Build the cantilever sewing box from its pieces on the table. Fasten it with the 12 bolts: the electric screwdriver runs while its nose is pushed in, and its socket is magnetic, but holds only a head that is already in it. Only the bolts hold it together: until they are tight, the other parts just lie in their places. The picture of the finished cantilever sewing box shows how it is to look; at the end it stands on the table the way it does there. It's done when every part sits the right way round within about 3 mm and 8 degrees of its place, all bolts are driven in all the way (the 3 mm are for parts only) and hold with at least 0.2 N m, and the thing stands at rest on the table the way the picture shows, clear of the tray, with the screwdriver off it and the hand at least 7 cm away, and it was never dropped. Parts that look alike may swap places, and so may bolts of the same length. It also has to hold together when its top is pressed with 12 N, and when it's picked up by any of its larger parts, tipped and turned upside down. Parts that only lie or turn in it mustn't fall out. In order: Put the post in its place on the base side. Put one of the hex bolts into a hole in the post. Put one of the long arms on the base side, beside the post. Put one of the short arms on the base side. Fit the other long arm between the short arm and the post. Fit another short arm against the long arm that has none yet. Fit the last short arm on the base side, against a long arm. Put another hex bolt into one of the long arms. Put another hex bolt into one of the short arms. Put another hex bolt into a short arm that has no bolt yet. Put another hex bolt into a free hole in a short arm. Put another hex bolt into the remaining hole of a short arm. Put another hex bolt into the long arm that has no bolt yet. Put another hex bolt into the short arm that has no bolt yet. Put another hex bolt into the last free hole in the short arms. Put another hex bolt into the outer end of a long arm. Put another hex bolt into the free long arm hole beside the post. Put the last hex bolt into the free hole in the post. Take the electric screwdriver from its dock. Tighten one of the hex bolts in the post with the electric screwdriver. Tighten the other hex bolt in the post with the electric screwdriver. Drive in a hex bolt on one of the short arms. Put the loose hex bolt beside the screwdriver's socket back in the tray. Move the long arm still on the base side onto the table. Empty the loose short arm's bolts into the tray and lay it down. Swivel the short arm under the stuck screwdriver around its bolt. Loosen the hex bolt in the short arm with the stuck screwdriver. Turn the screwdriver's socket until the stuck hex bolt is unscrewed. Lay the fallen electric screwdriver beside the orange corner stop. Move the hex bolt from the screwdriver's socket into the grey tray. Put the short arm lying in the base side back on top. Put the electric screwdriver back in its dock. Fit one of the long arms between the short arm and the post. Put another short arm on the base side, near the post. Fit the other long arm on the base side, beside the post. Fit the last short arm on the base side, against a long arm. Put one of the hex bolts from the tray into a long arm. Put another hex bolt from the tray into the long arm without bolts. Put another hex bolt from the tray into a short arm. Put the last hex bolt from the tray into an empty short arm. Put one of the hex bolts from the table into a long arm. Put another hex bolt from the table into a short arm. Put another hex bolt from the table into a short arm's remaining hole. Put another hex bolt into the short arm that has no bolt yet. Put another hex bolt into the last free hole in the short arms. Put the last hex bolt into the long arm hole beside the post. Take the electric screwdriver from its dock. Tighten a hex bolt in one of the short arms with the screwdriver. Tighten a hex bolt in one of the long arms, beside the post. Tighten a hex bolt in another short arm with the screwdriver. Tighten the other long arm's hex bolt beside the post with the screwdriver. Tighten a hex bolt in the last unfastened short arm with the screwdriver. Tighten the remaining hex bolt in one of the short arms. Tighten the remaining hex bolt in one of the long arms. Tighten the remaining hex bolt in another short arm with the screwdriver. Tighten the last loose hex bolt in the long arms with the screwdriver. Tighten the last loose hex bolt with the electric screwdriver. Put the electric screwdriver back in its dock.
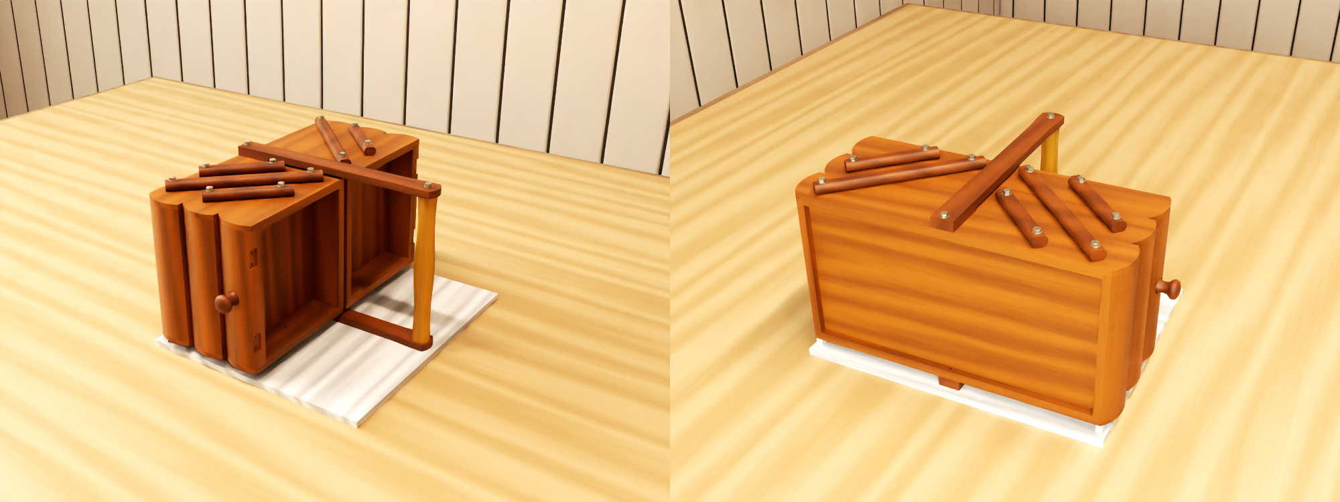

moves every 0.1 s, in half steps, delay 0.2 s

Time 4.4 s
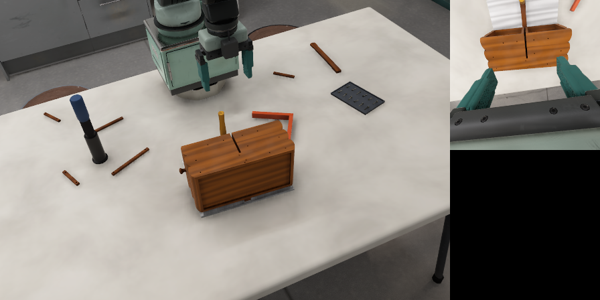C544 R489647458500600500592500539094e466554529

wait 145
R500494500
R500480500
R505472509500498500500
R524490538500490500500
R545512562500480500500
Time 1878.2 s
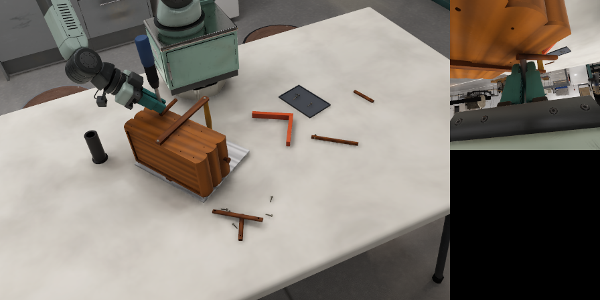C544 R442685485572568513481501598010e378591535

R503502497503464500500
R504502496503464500500
R503500494501464501500
R503500494501464501500
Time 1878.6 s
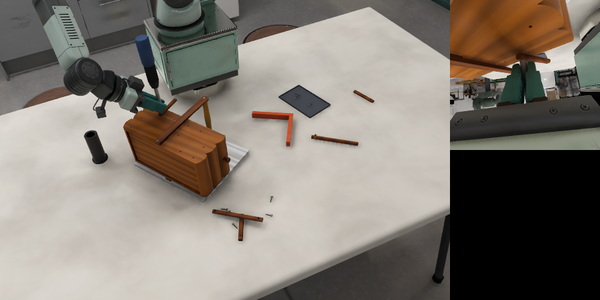C544 R442685486566568533454501589011e380595526

R503500497504464502500
R504500496504464502500
R503502494503464503500
R502502496501464501500
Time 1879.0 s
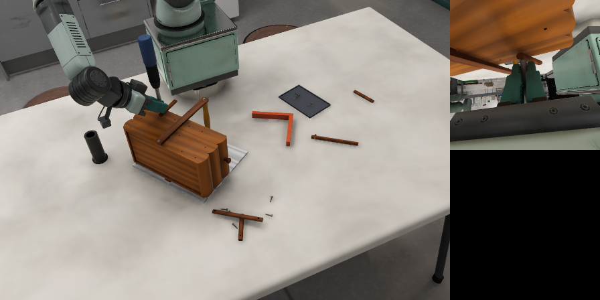C544 R442685485554568550431502573010e385597517

R503502494501464501500
R504500496501462501500
R504500496501462501500
R503500497501464501500
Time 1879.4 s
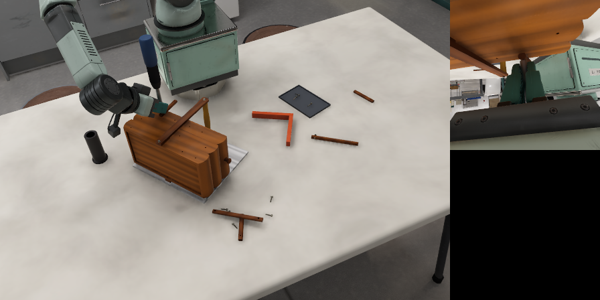C544 R442685485537568563413501550010e391600509

R504500496501464501500
R506500497501464501500
R506500497501470501500
R503500497500484503500
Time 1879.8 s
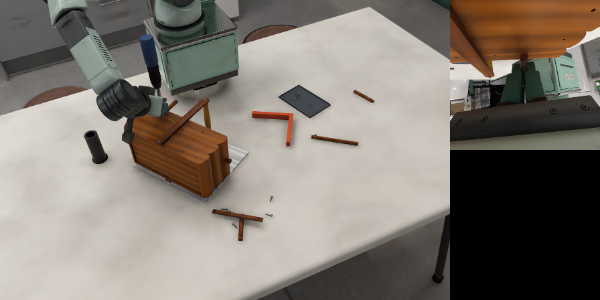C544 R442685485518568571403501523010e397601503

R503500497500494503514
R503498497501500501512
hold
R503498497
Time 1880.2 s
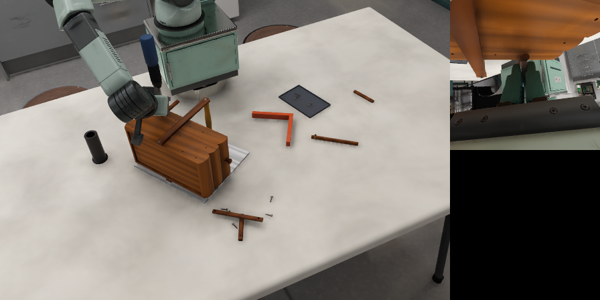C544 R442685485512568573401501516011e399602501

hold
hold
R499500501500504500500
R500500500500518500500
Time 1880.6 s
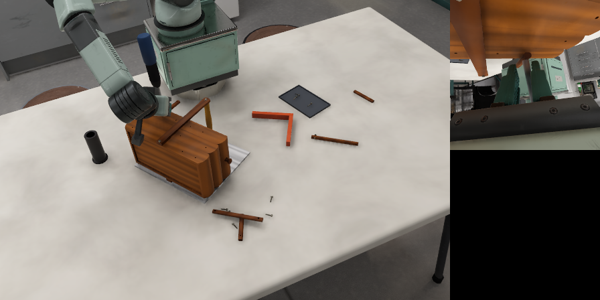C544 R443685485512568573401501516022e399602501

R500500500500532500500
R500500500500538500500
R500500500500538500500
R500500500500538500500
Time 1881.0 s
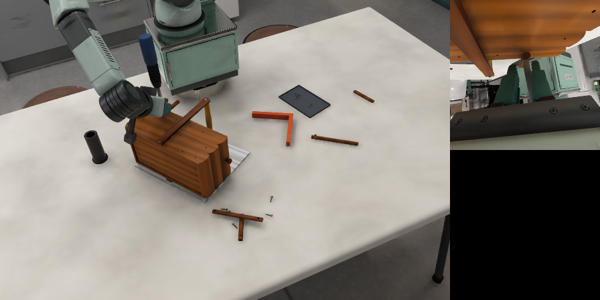C544 R443685485526568569406500535022e395601505

R500500500500536500500
R500500500500536500500
R500500500500538500500
R500500500500538500500
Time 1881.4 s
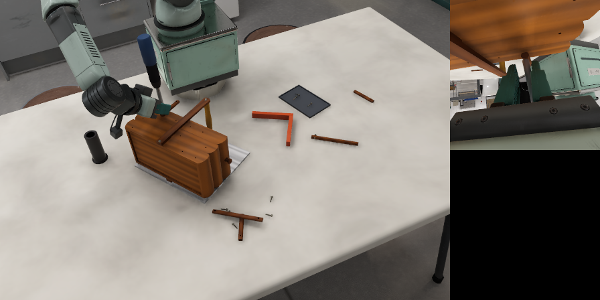C544 R443685485544568559420500560022e389599511

R500500500500536500500
R500498500500536500500
R500498500500538500500
R499500499500538500500
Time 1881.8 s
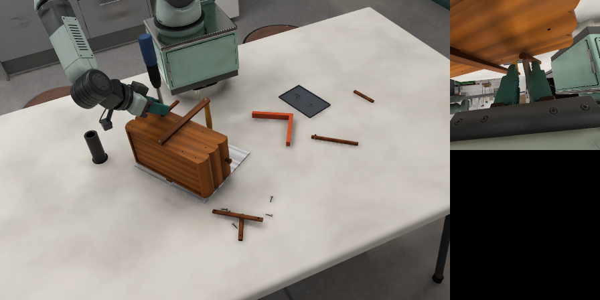C544 R443685485558568546438500578022e385597517

R499500499500536500500
R500500500500536500500
R500500500500536500500
R500500500499538499500
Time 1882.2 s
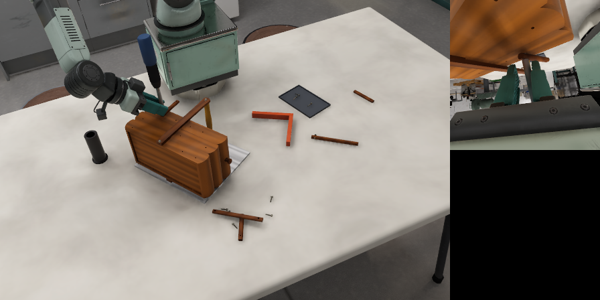C544 R443685485569568526465500594022e380593528

R500500500499538499500
R500500500500536500500
R500498500500536500500
R500500500500538500500
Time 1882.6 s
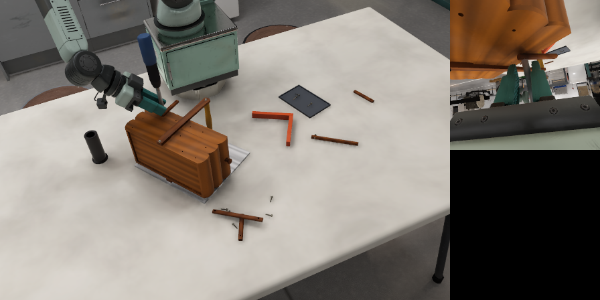C544 R443685484574567505493500600022e377590537

R500500500500538500500
R500500500500536500500
R499500501499536501500
R500500500500536500500
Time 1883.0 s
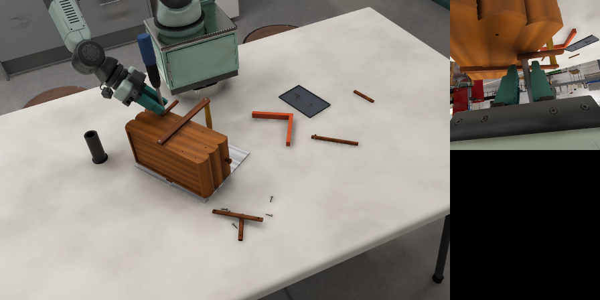C544 R443685484572568484522500598022e375588546

R500500500500536500500
R500500500500538500500
R500498500500532500500
R500500500500518500500
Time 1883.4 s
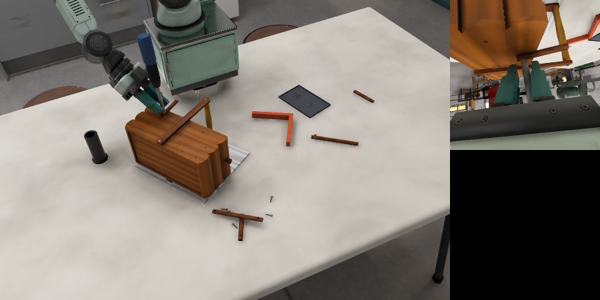C544 R443685484564568464548500588022e373588554

R500500500
hold
hold
hold
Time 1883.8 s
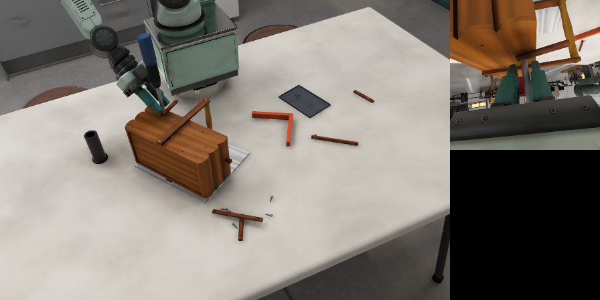C544 R443685484561568459555500583022e372588556

hold
hold
hold
hold
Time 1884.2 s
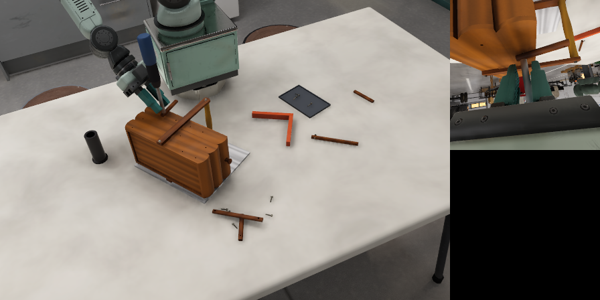C544 R443685484561568459555500583022e372588556

hold
hold
hold
hold
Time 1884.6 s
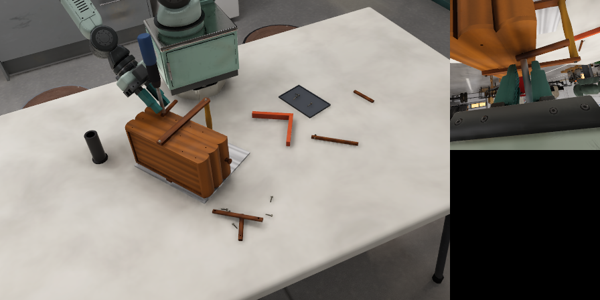C544 R443685484561568460555500583022e372588556

hold
hold
hold
R499500501
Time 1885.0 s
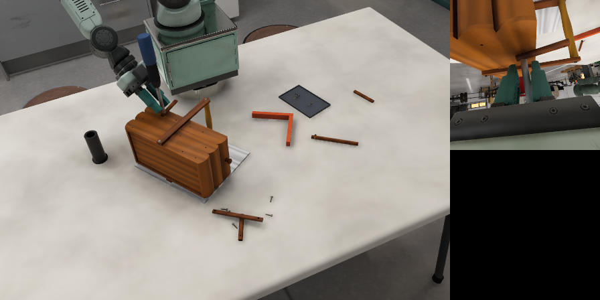C544 R443685484561568460555500583022e372588556

R497500503
R496500504
hold
hold
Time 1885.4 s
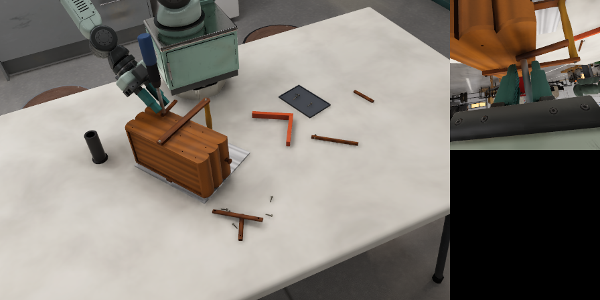C544 R442685485561568460555500583022e372588556

hold
hold
hold
hold
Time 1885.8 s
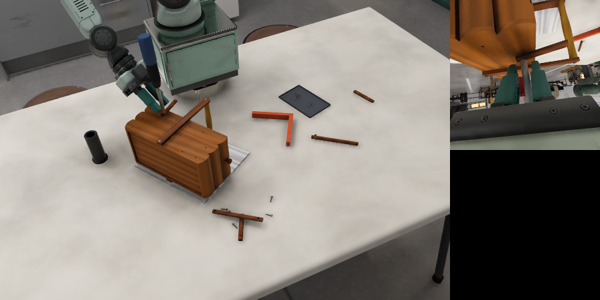C544 R442685485561568460555500583022e372588556

hold
R500500500500500500478
hold
hold
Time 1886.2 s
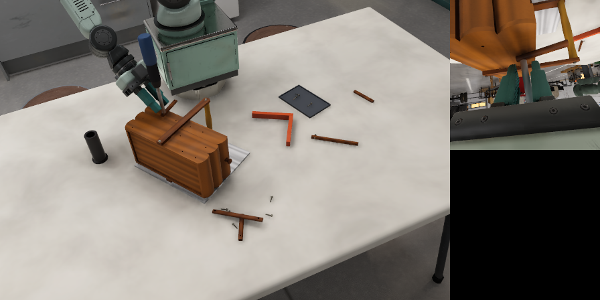C544 R442685485561568460555500583022e372588556

hold
R501500501501496499500
R500500500501482499500
R500500500503468500500
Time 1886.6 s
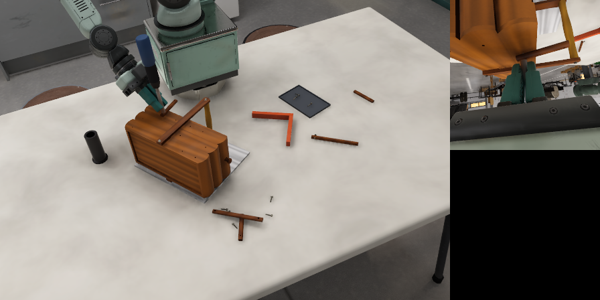C544 R442685485562568460554501584010e372588556

R500500500503464500500
R500500500504464499500
R499500499501464499500
R499500499501462499500
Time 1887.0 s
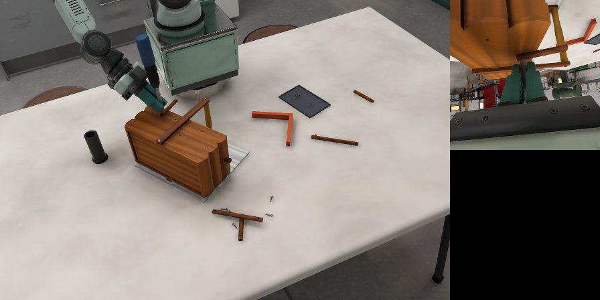C544 R442685485569568477531501595010e374587550

R500500497501464499500
R500502497503464500500
R500502497503464500500
R500502497503464500500
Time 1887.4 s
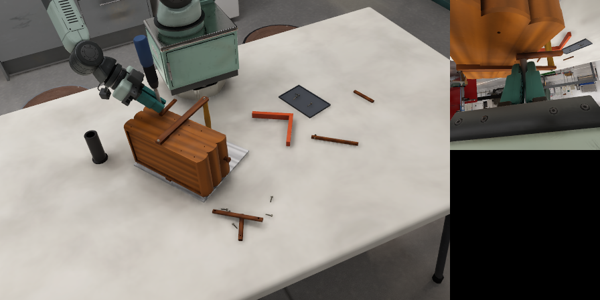C544 R442685485573568495506501600010e375589544

R502502496503464500500
R502500496503464500500
R502500496503464500500
R502500496503462500500
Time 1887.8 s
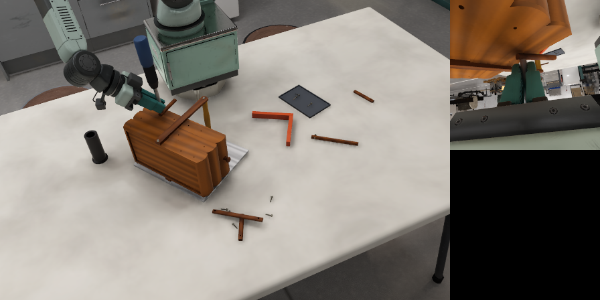C544 R442685485571568518475501597010e378592533

R504502496501464501500
R503502494501464501500
R503502494501464501500
R503500494504464502500
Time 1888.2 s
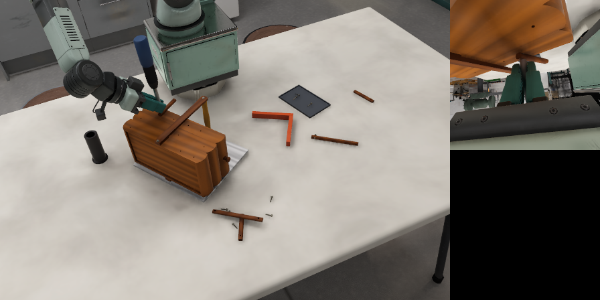C544 R442685486563568537448502585010e381595524

R506500495504464502500
R506502495501464501500
R506502495501464501500
R504502493501464501500
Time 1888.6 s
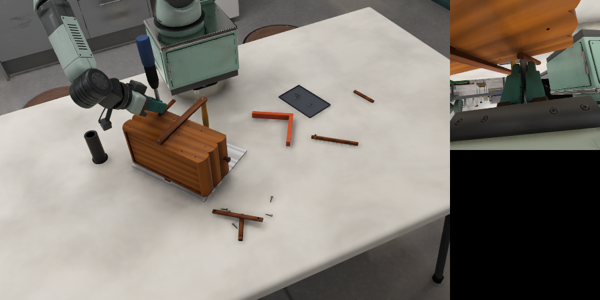C544 R442684486550568554426501567010e386598516

R503502494501464501500
R506500497501464501500
R506500497500464503500
R506500497500466503500
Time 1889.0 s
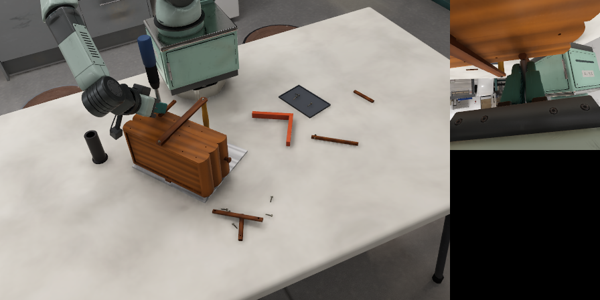C544 R441685485533568566410501544010e392600508

R504498496501462501500
R504498496501466501500
R504500496500482503500
R504502499500494503514
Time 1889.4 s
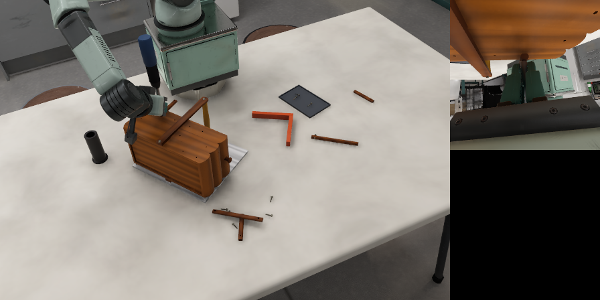C544 R442685485514568572402501518010e398602502

R504500499501500501512
hold
hold
R500502500500504500500
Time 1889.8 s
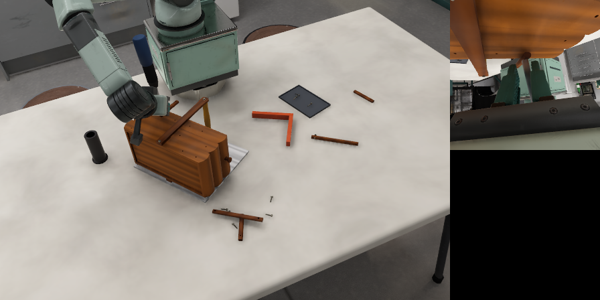C544 R442685485512568573401501516022e399602501

R500502500500518500500
R500500500500532500500
R500498500500536500500
R500500500500536500500
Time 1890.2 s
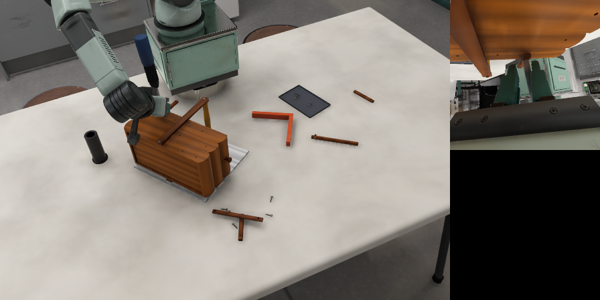C544 R442685485521568570404501528022e396601504

R501500501500538500500
R500500500500538500500
R500500500500538500500
R500500500500536500500
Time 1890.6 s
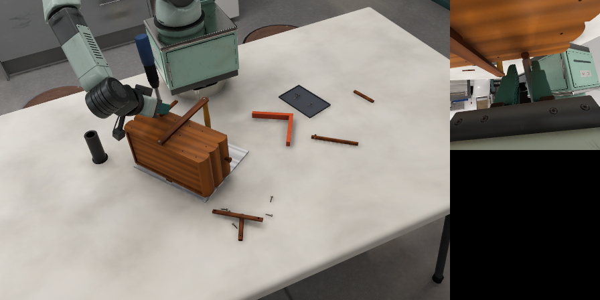C544 R442685485540568562416500554022e390599510

R501500499500536500500
R500500500500538500500
R500500500500538500500
R500498500500536500500
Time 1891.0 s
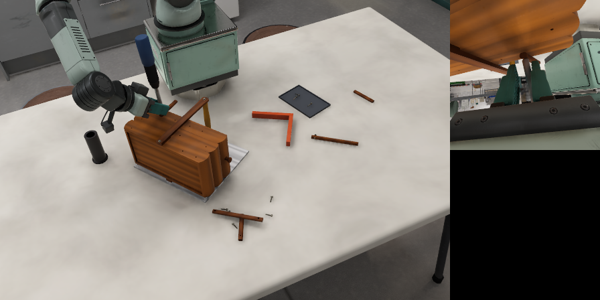C544 R442685485556568548435500576022e385597518

R500498500500538500500
R500500500500536500500
R500500500500536500500
R500500500500538500500
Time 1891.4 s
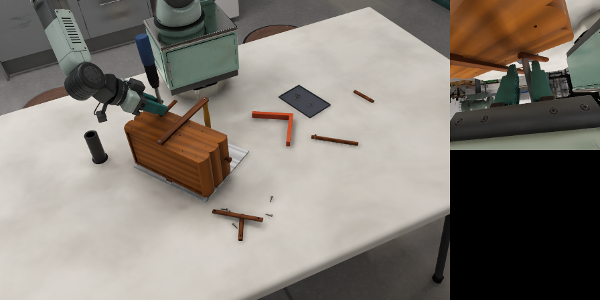C544 R442685485567568531458500591022e381594526

R500500500499538499500
R500500500499536499500
R499500499500536500500
R500500500500538500500
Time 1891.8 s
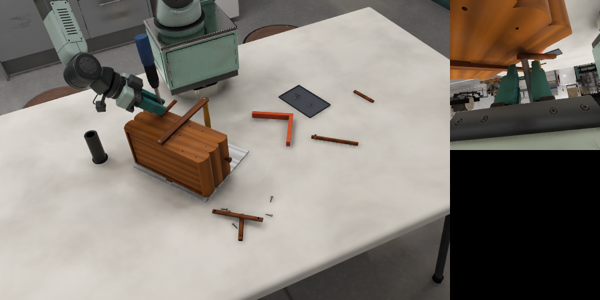C544 R442685485573568511485500599022e377591535

R500500500500538500500
R500500500500536500500
R500500500500536500500
R499498501500538500500
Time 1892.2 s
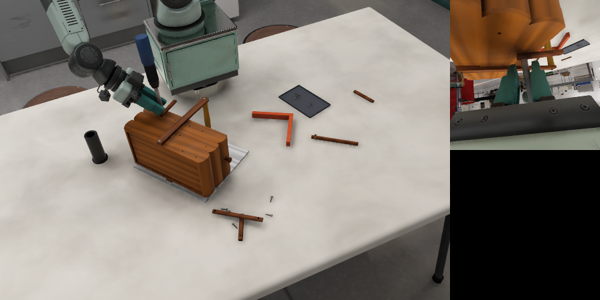C544 R442685485573568490513500599022e375588544

R499498501500538500500
R500500500500536500500
R500500500500538500500
R500500500500532500500
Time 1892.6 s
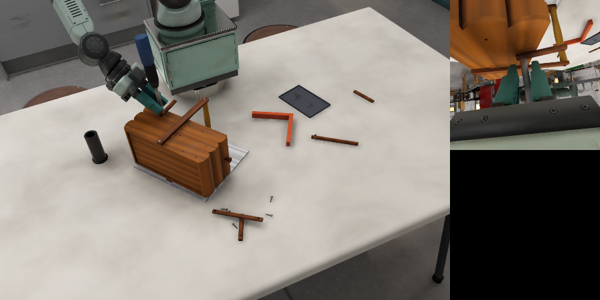C544 R442685485567568470541500591022e374587552

R500500500500520500500
hold
hold
hold
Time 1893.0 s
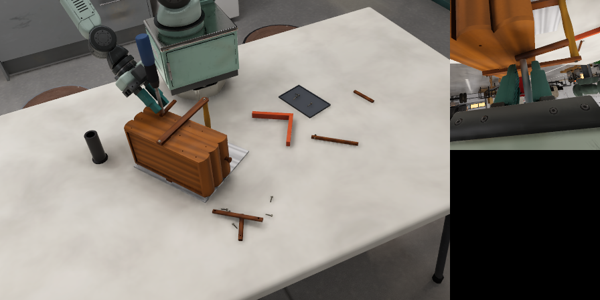C544 R442685485561568460555500583022e372588556

hold
hold
hold
hold
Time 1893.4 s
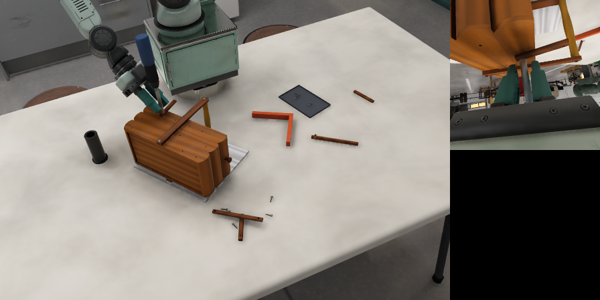C544 R442685485562568460555500584022e372588556

hold
hold
hold
hold
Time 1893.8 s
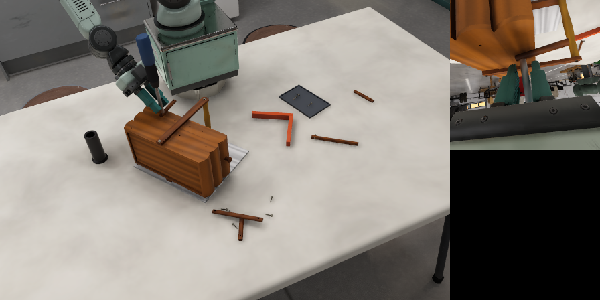C544 R442685485562568460555500584022e372588556

hold
hold
hold
hold
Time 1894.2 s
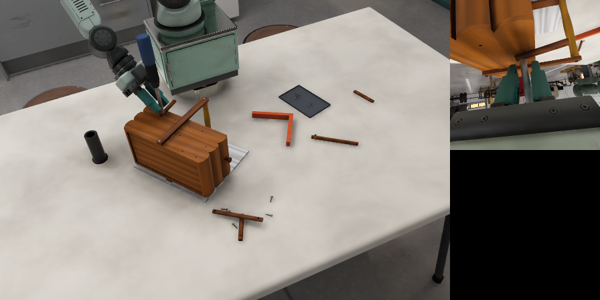C544 R442685485562568460555500584022e372588556

R497500503
R494500503
R494500503
hold
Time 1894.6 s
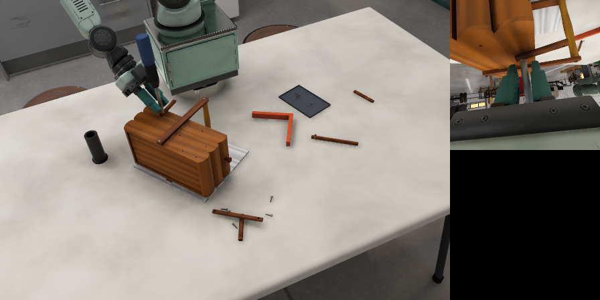C544 R442685485562568460555500584022e372588557

hold
hold
hold
hold
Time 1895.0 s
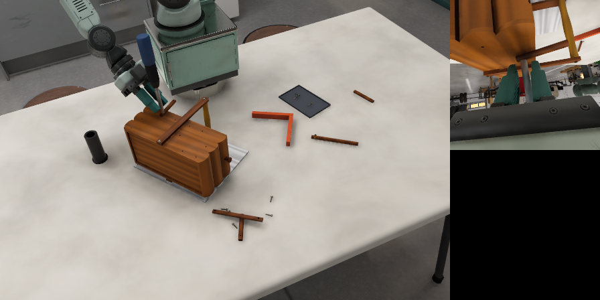C544 R441685485562568460555500584022e372588557

hold
R500500500500500500478
hold
hold
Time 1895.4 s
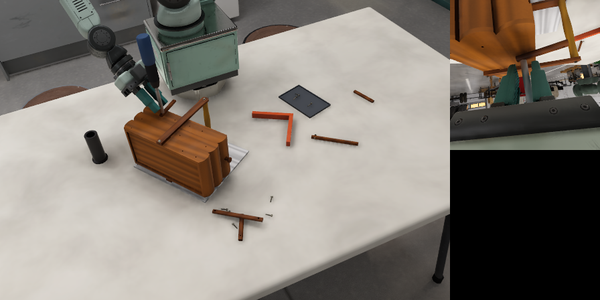C544 R441685485562568460555500584022e372588557

hold
hold
hold
R500500500501492501500
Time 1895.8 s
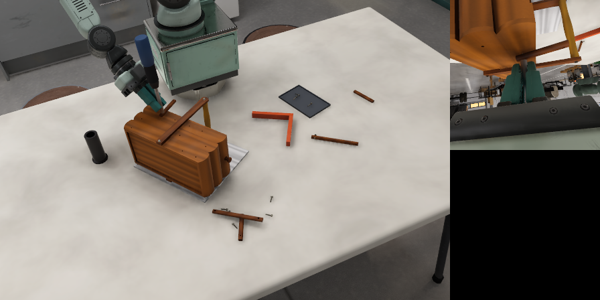C544 R441685485561568459555500584010e372588557

R500500500503478500500
R499500501501468499500
R499500501500464500500
R500500500501462501500
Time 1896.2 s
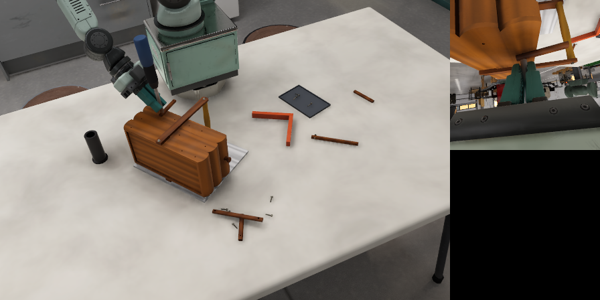C544 R441685485567568469542500591010e373588554

R499500499501462501500
R499500499503464500500
R497500497501464499500
R497500497500464500500
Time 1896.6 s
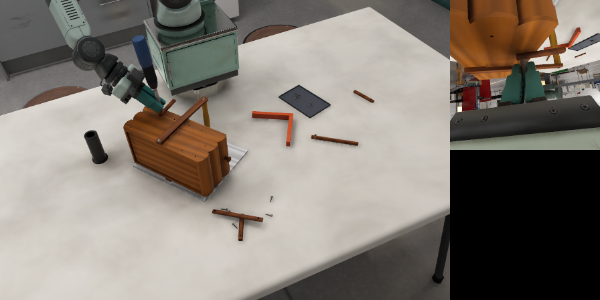C544 R441685485573568489515500599010e375588545

R499502499501462501500
R499502499501462501500
R499500496501464501500
R499500496501464501500
